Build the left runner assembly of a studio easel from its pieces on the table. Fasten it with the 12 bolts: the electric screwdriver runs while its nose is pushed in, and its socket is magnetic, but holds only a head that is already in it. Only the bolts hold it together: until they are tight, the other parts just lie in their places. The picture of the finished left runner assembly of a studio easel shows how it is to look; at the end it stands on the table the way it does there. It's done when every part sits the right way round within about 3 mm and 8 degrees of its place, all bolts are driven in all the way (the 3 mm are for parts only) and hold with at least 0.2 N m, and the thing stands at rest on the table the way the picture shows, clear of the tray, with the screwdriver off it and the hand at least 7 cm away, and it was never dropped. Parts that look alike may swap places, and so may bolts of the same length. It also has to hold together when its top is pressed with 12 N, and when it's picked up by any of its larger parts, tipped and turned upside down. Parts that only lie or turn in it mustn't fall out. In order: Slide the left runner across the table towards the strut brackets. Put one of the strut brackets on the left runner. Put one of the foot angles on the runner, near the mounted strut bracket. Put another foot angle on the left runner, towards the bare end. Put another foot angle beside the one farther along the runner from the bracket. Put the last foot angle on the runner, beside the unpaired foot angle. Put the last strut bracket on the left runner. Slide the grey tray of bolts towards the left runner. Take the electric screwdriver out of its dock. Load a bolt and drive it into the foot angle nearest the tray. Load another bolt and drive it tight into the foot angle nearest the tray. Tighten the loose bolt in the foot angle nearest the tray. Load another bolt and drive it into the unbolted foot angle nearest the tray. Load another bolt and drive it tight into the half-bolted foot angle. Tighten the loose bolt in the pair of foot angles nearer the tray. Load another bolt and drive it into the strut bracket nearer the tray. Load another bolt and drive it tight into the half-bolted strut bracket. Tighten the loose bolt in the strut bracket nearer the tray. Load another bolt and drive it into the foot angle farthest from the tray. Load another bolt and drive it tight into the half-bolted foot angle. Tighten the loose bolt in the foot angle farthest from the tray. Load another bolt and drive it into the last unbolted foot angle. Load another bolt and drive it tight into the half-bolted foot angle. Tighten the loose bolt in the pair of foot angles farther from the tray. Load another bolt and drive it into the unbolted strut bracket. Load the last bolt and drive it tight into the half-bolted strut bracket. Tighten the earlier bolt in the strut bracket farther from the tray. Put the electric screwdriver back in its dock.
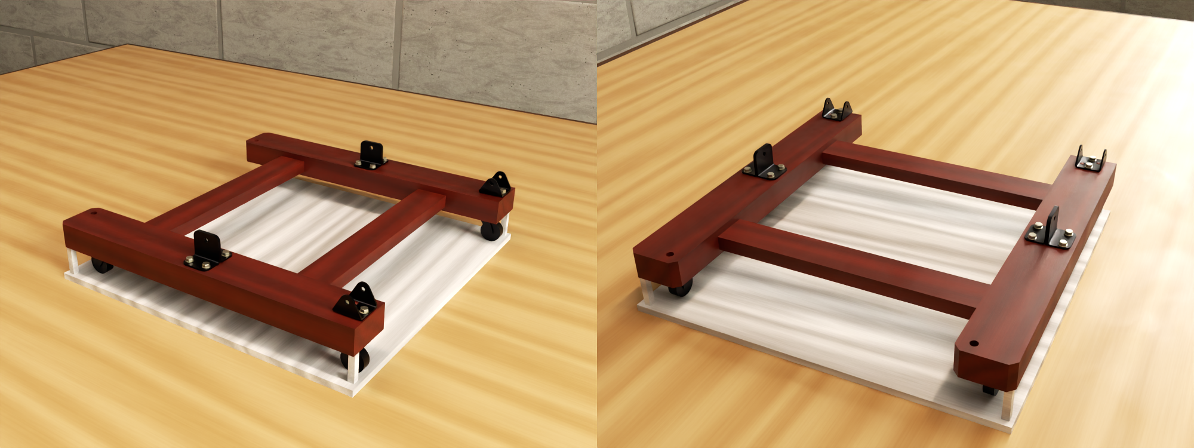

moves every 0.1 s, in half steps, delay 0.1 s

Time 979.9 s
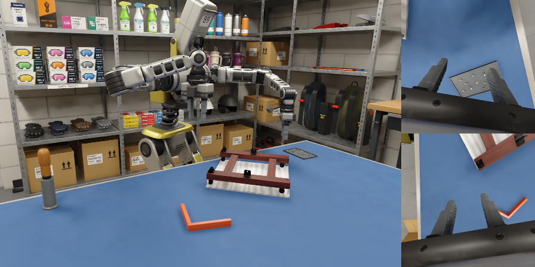C515 R493563522501600500584500446042e424529516 L603605610501600500521500598073e585536679

L567532537500578500500e500510503
L563532535500574500514
L557528532502566499500
L545522524502552499505
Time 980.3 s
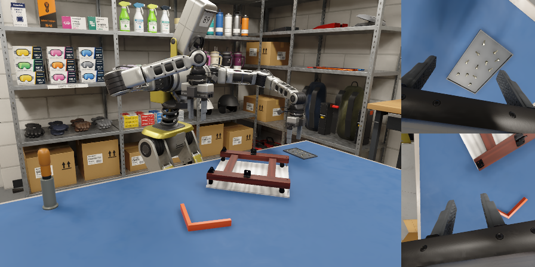C515 R493563522501600500584500446042e424529516 L618612618500600500571501571105e585539680

L530514516500536500500
L517508507499520498500
hold
hold
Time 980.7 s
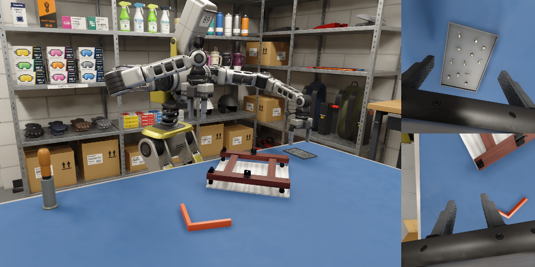C515 R493563522501600500584500446042e424529516 L625616622500600500588500547110e585541679

hold
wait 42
L500502500
L500508497
L502516493
